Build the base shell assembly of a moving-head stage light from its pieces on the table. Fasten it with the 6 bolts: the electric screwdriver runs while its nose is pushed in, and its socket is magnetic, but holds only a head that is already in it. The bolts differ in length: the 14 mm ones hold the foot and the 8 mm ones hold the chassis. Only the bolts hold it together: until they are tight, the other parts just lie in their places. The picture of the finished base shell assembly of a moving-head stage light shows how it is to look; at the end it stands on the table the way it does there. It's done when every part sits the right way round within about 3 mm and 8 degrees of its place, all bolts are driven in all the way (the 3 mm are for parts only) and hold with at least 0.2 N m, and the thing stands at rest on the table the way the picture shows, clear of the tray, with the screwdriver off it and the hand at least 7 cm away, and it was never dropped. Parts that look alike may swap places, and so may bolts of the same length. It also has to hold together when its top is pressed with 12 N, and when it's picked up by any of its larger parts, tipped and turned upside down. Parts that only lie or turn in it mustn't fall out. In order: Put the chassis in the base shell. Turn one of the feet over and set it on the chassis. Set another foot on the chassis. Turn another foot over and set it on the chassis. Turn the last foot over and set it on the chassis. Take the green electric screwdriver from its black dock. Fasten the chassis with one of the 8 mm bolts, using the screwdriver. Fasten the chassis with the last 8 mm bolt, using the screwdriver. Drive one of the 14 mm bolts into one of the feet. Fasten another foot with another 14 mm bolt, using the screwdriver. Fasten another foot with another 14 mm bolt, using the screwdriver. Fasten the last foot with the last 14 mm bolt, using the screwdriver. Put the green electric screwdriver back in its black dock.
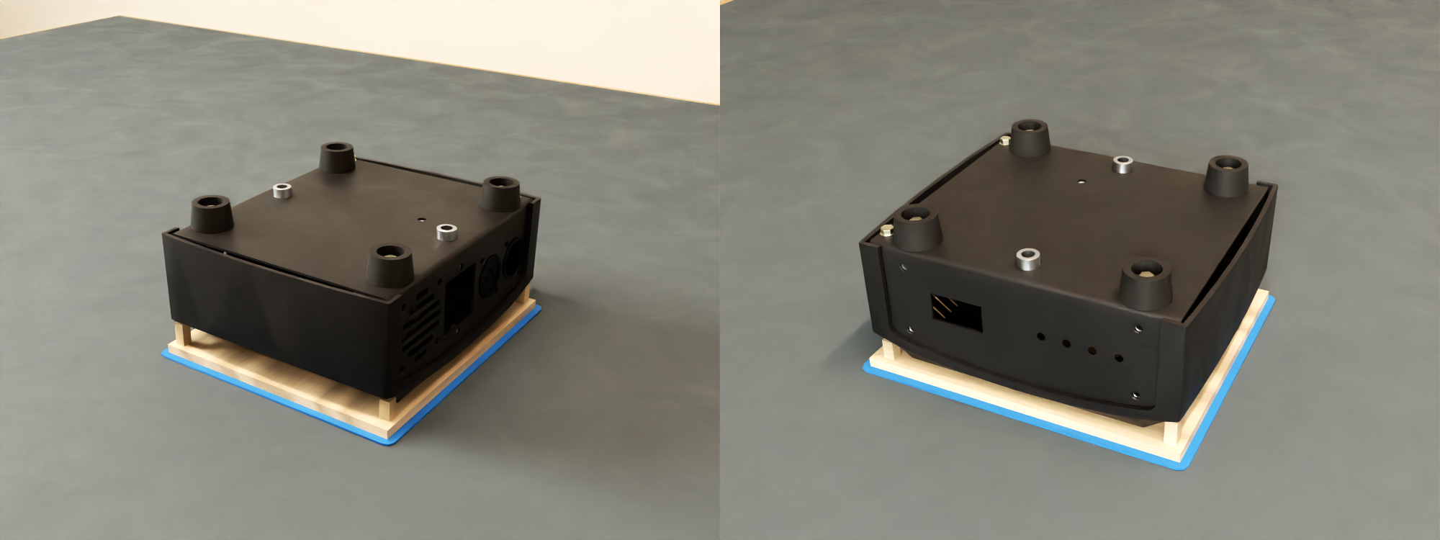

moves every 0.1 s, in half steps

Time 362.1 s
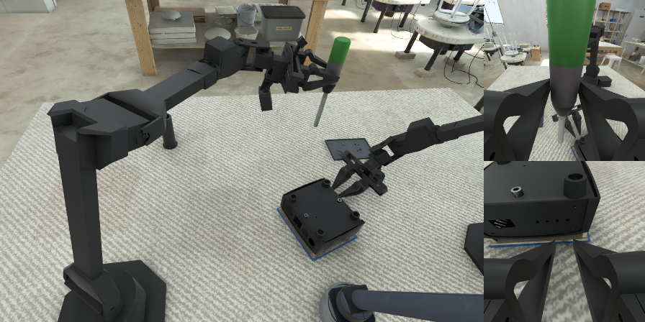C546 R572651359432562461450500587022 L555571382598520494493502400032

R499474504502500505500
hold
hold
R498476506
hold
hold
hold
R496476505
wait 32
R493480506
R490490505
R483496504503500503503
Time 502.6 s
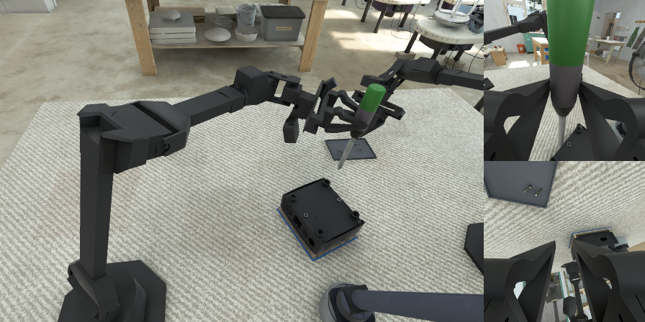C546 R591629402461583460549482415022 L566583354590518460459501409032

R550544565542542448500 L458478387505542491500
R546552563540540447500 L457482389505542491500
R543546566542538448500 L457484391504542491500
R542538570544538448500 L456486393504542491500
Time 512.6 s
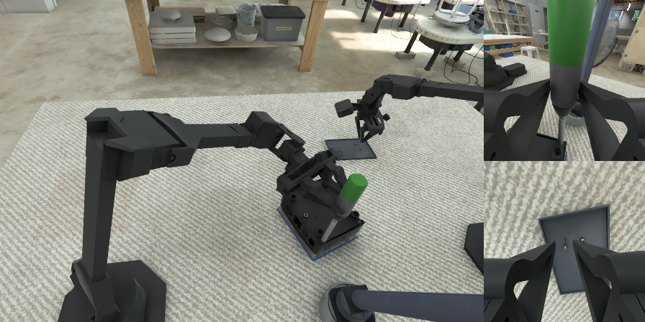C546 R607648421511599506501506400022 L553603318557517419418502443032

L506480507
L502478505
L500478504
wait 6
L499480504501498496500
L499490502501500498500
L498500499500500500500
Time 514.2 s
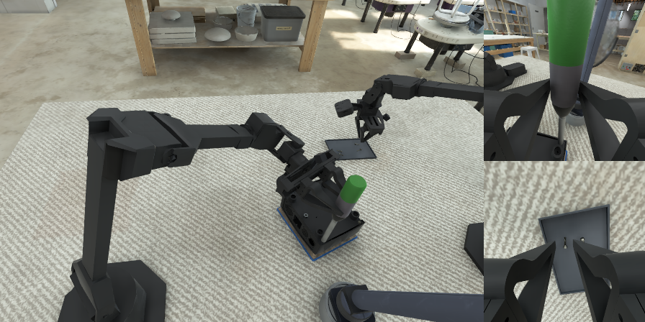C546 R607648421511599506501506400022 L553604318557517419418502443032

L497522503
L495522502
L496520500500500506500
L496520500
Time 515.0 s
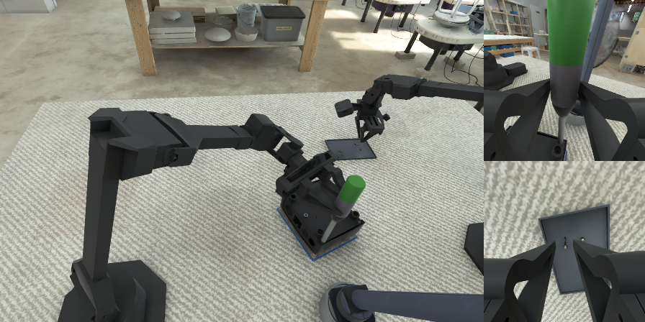C546 R607648421511599506501506400022 L553604319557516420418502442032

hold
hold
hold
hold
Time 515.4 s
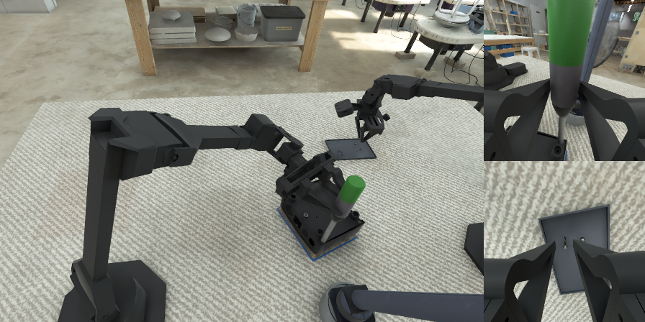C546 R607648421511599506501506400022 L553605319557516420418501442032

hold
hold
hold
L494518500
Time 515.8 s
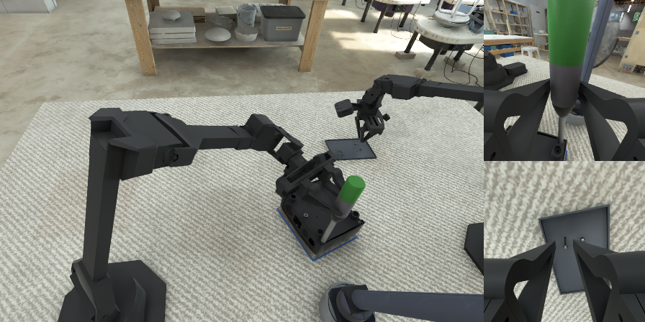C546 R607648421511599506501506400022 L553605319557516420418501442032

hold
hold
hold
L496518500
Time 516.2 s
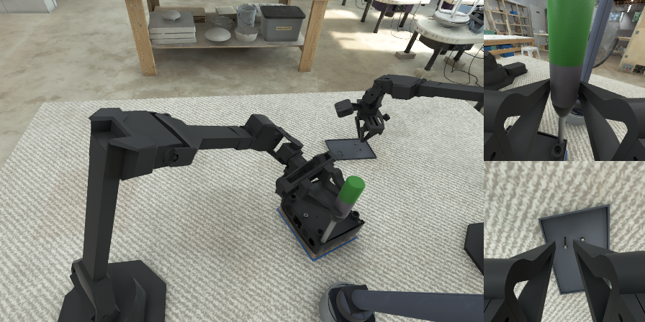C546 R607648421511599506501506400022 L553605318557516420418502442032

hold
hold
hold
hold
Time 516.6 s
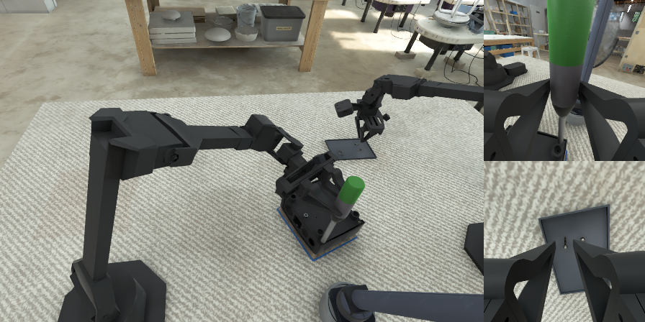C546 R607648421511599506501506400022 L553605318557516420418502442032

L496516500502500507500
L494516498
L494516498504502506500
L494520498502502507500
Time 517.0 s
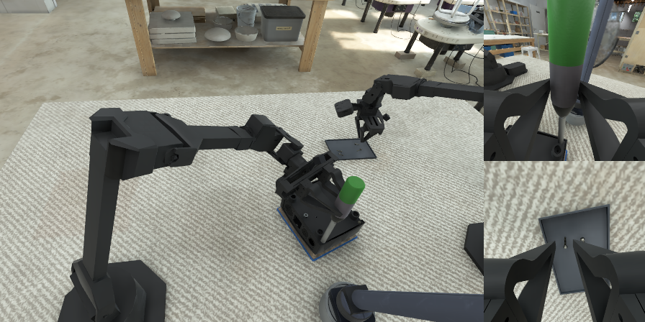C546 R607648421511599506501506400022 L553605318557516420418501442032

L494522498
L494524498
hold
hold
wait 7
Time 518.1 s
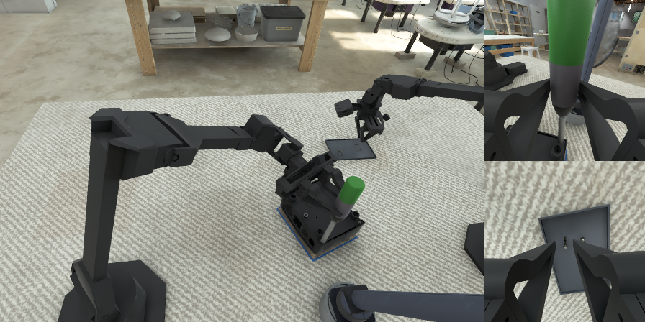C546 R607648421511599506501506400022 L553605318557516420418502442032

hold
hold
hold
hold
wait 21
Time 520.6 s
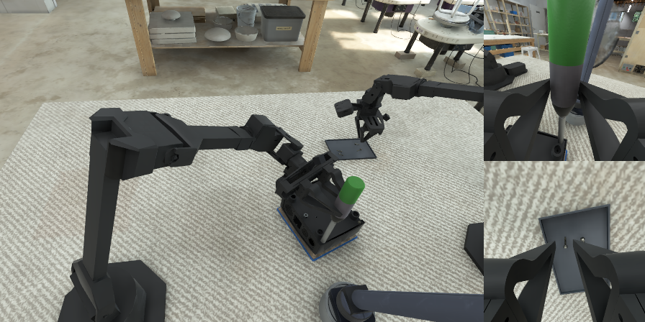C546 R607648421511599506501506400022 L553605318557516420418502442032

hold
hold
R495488507504500501497
R497494503504502501507 L494518498
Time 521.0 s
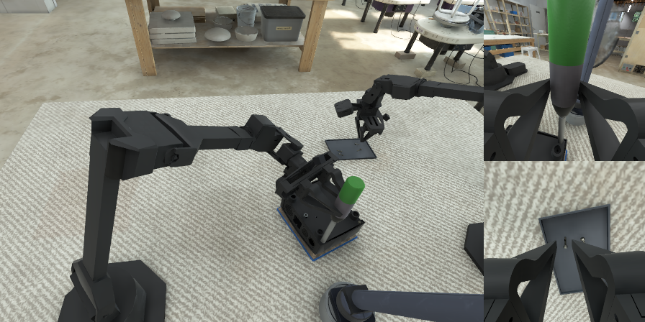C546 R607648421511599506501506400019 L553605318557516420418502442032

R499500502502504501494 L494510498502502505500
R502510501502506501500 L496496499504502501500
R504516501500508500493 L496484499504502500500
R504516501502508501500 L496474499506502496500
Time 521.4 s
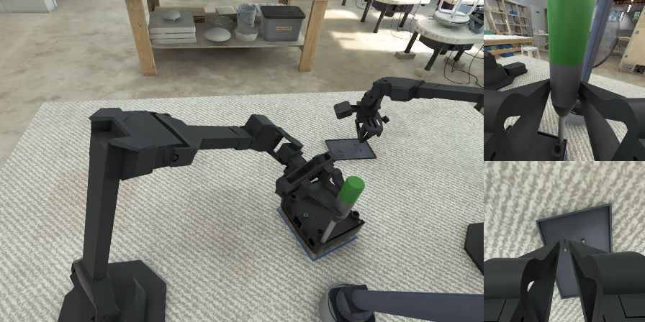C546 R607649421511599506498506400011 L553605318557516419418502442032

R503514503 L498466499
R503512503502504501500 L500462500507500494500
R503510503 L500456500505500493500
R503506503 L500442500
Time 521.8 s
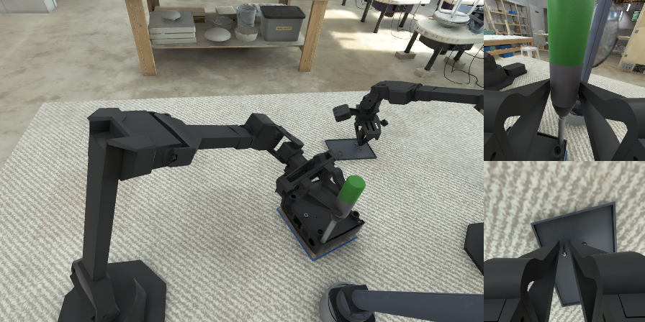C546 R607653421512599505496506400011 L552604318557516419418502443032

R501502503502502501503 L501428503504498491500
R500498504 L508412512504492491500
R501496503500502500487 L518400526504484491500
R501496503500500500500 L535414548504476491500
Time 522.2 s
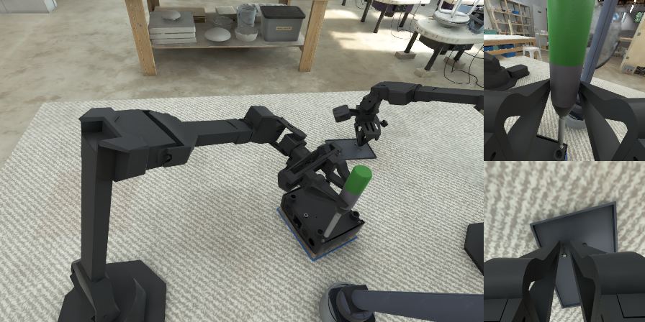C546 R607653420512599505496505400006 L554598320559517421420501440032

L550430571503466493500
L558432587503460493500
L560434599504456491500
L559434607504454491500
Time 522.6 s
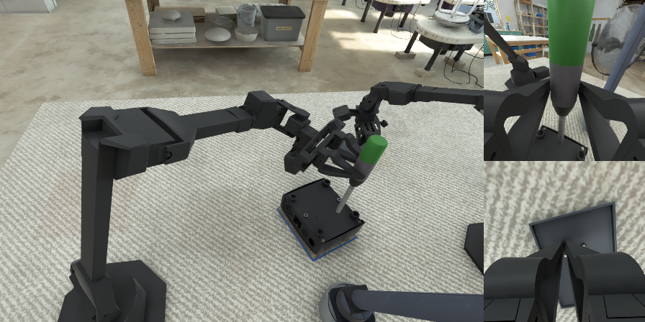C546 R607653420512599505496505400002 L563592333574517436434501425032

L555432612504452491500
L549430616503452493500
L544428618503452493500
L537430620504454491500
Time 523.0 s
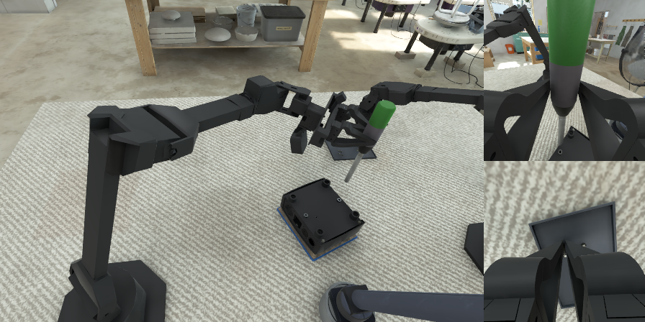C546 R607653420512599505496505400002 L570586348587518454453501412032

L532430617505454491500
L522428614505456491500
L517428610505456491500
L510432601505462491500
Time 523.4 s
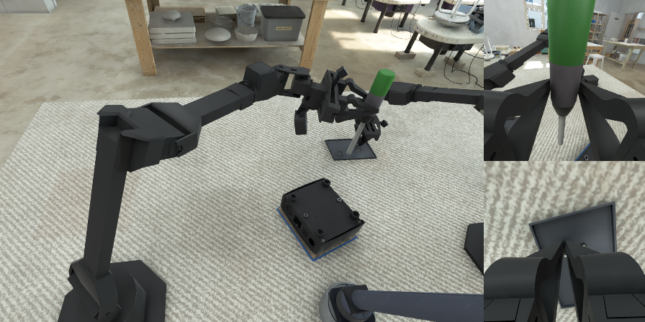C546 R607653420512599505496505400002 L575579368596517479479503402032

L507436586507466492500
L504444566507474494500
L503450546507482494500
L501456524505490493500
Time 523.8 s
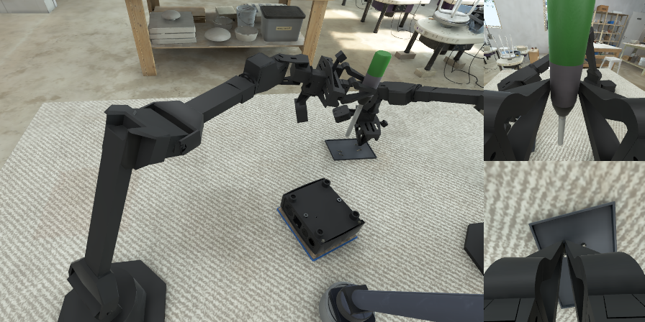C546 R607653420512599505496505400002 L576576378598517492492504400032

hold
hold
L499464504
hold
hold
L497464501
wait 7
R502490507
R498470510505500504500 L497468501
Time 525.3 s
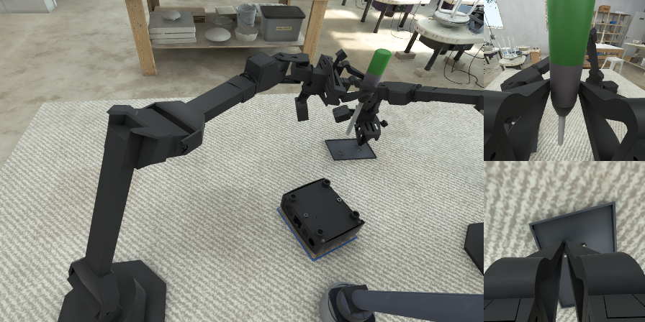C546 R607653420512599505496505400002 L576576380598517494493504400032

R493448512506500507500 L498472499502498494500
R491432512504498512500 L496478499
R485420505501496520500 L496480499501500496500
R479416492495488530500 L497482497
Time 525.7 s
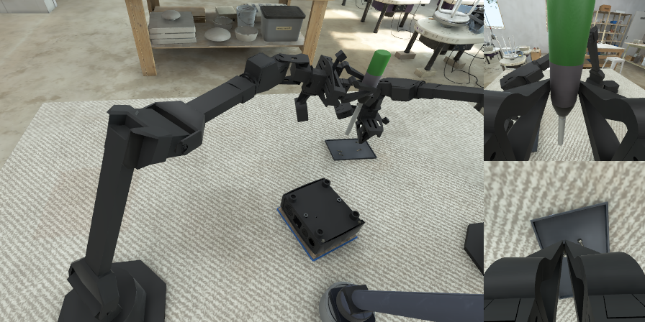C546 R606649420508600502498502400002 L576576380598517494494504400032

R473420476486482542500 L497480497500500496500
R466424461475474554500
R460432448467472562500
R453442443461470566500
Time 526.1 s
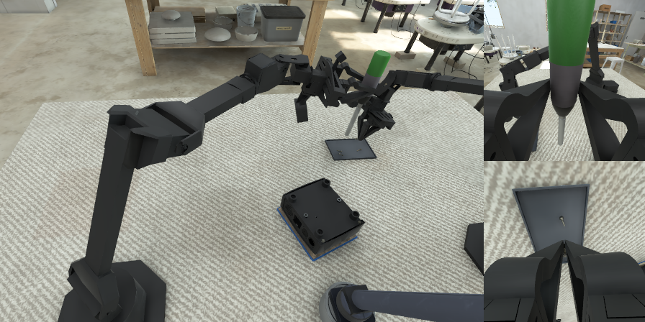C546 R601642413482597485516488402002 L576577380598518494493504400032

R448448441458470569500
R443440441458468569500
R441440443457466571500
R439440442457466571500
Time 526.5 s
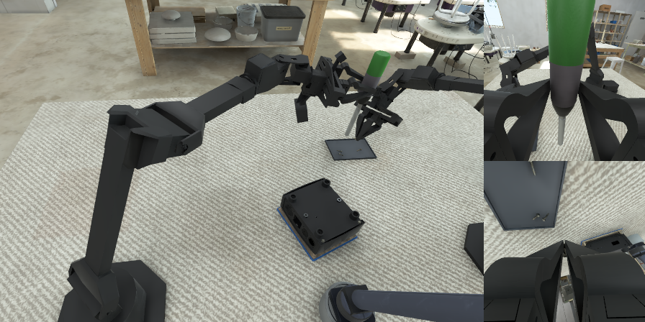C546 R593636403454577456542476413002 L576577380598518494493504400032

R436436443459466572500
R435434440459464572500
R434434438459464572500
R434434433459462572500
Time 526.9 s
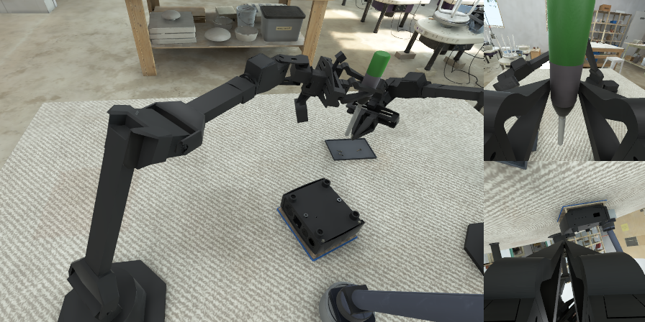C546 R584628393442543431567478429002 L576577380598518494493504400032

R434434433462464571500
R439436436466466564500
R447444443470472555500
R459456452478480539500
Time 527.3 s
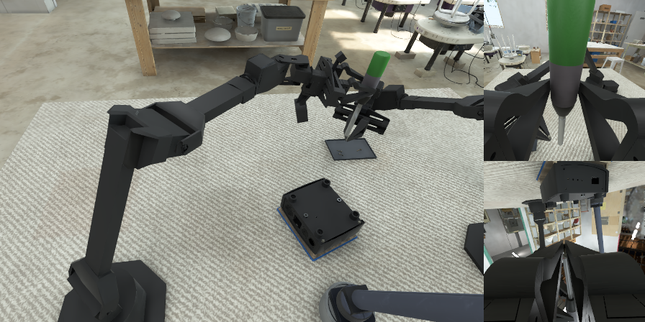C546 R575620382447509416584491446002 L576577380598518494493504400032

R470464461485488527500
R479460472498494516500
R487456484504498512500
R493460491
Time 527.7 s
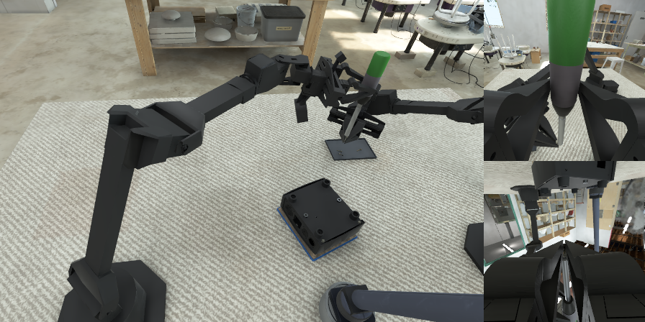C546 R571618378450502413586494450002 L576577380598518494493503400032

hold
hold
hold
hold
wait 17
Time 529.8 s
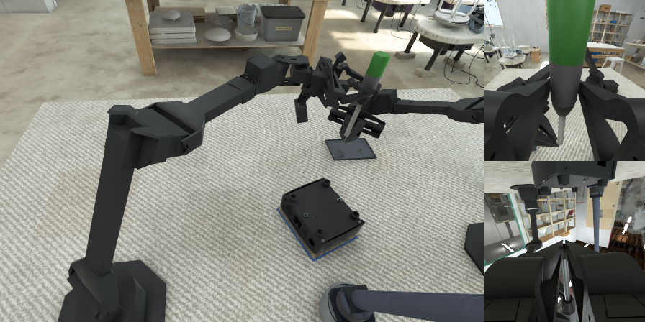C546 R571618378450502413586495450002 L576577380598518494493503400032

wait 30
R497466497
R495464496
R494462493503502508500
R493460491
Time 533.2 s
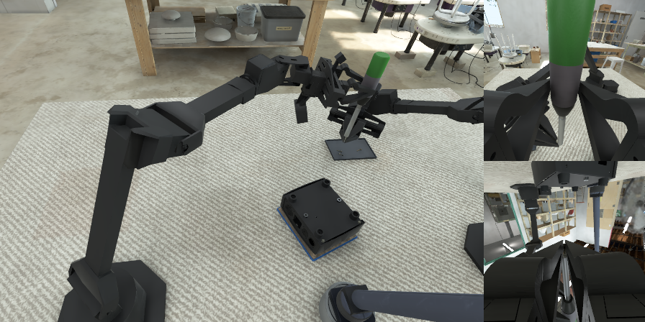C546 R571617378450501414586495450002 L576577380598518494493503400032

R493456491
R492454493503500508500
R494456493
R496456494505500508500
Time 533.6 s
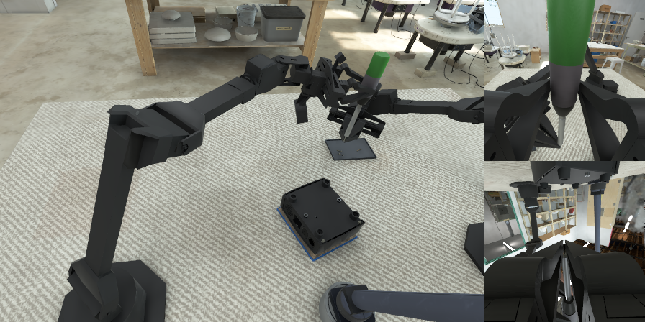C546 R570616377449500414586494450002 L576577380598518494493503400032

R496456494
R496456494
R496456494
R496458494
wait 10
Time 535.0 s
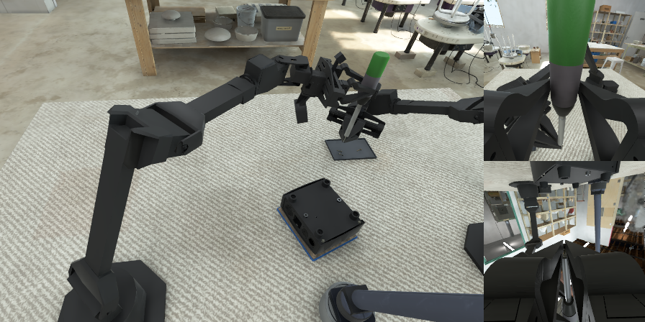C546 R570616376450500414586494450002 L576577380598518494494503400032

R496458494
R495456496507500509500
R496454499511500511500
R497452501514500508500
R500452506522502504500
R499450508528502500500
R501450509531502497500
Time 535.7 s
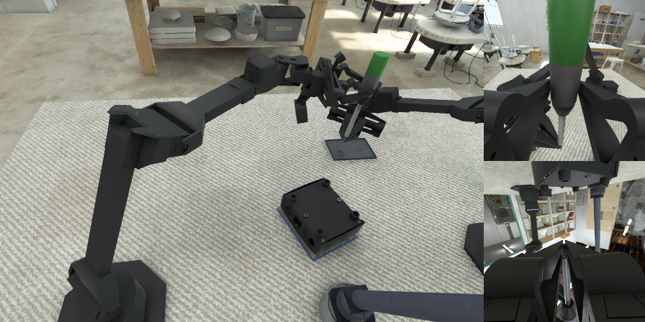C546 R570616377450506414586495449002 L576577380598518494494503400032

R499450508532502495500
R500450506534502496500
R498450506533502498500
R496450505530502501500
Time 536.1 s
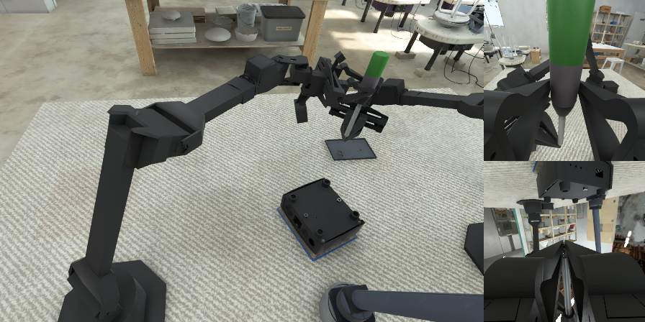C546 R571616378450521416586495449002 L576577380598517494494503400032

R497448503523500502500 L498476495
R496444500517500507500 L498480495503500497500
R494434498513500511500 L499492497502500501500
R493420495509500516500 L501512498500500504500
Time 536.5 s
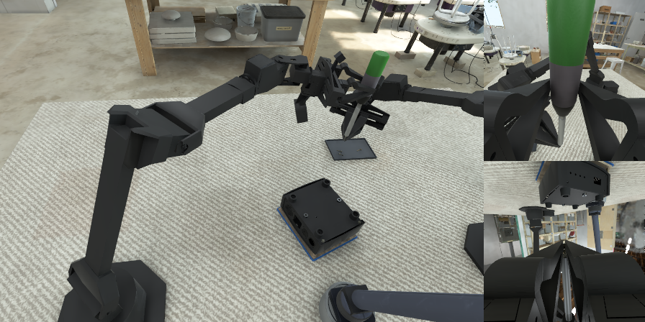C546 R571616378451527417585495448002 L576577380598517494494503400032

R493414495508500518500 L500518500
R493418495 L500512500
R495434496507500516500 L500500500502500501500
R496460499505500510500 L499484497503500497500
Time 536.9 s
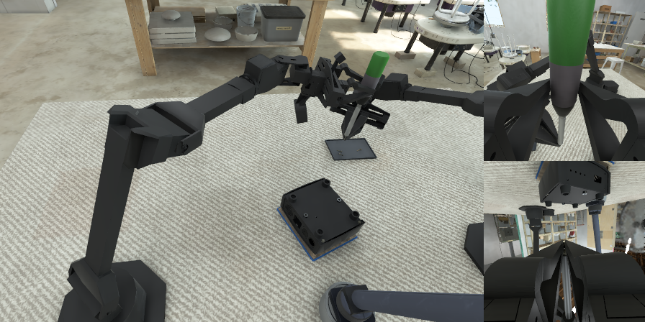C546 R571615378451527417586495448002 L576577380598518494494503400032

R496480499502500505500 L499474497
R497488497503500503500 L498472495504500495500
R497492497 L498472495
hold
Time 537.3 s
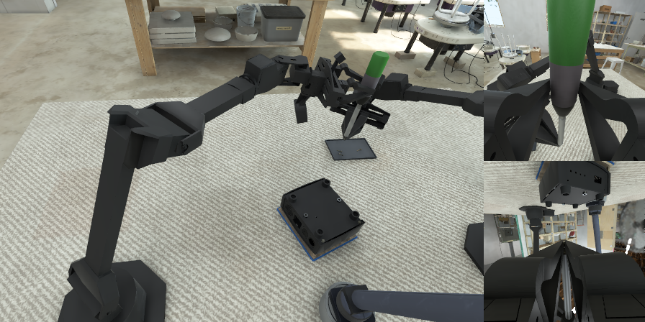C546 R571615378451527417585496448001 L576577380598518494494503400032

R497490497501500503500
hold
hold
hold
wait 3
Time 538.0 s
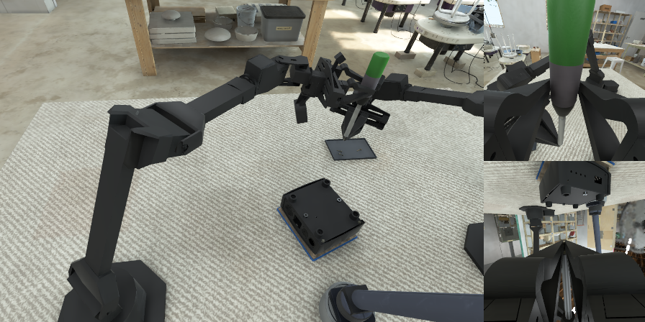C546 R571616378451527417585496448001 L576577380598518494494503400032

hold
R499490497501500503514
R499492497501500503513
R498494499
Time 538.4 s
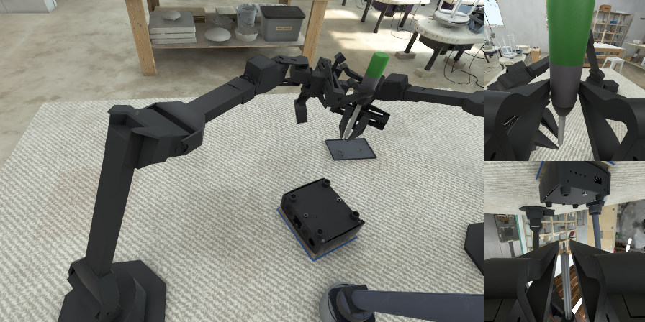C546 R571616378451527417585496448014 L576577380598518494494503400032

R498494499
R497494501
R502492507
R507488516501500503506
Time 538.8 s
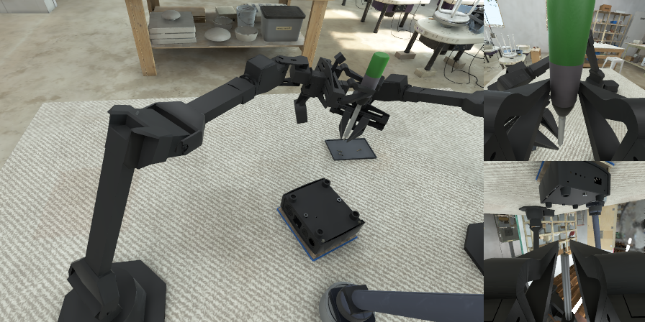C546 R571616378451527417585495448014 L576577380598518494494503400032

R513488527
R520490538503500503506
R520492538
R516492530
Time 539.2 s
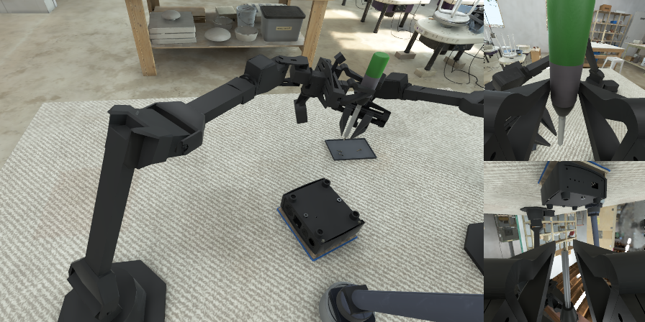C546 R574617383451527417585496448022 L576578380598518494494503400032

hold
R503488510
hold
hold
hold
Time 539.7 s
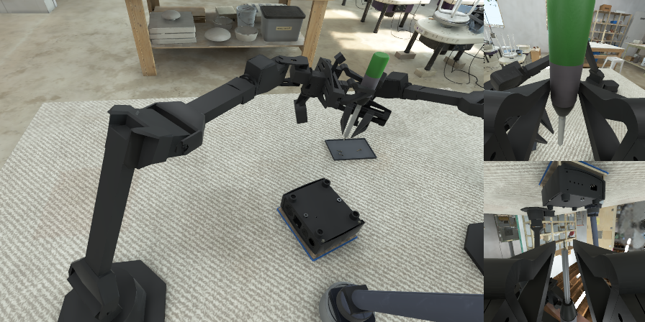C546 R574617384451527417586496448022 L576578380598518494494503400032

hold
hold
hold
hold
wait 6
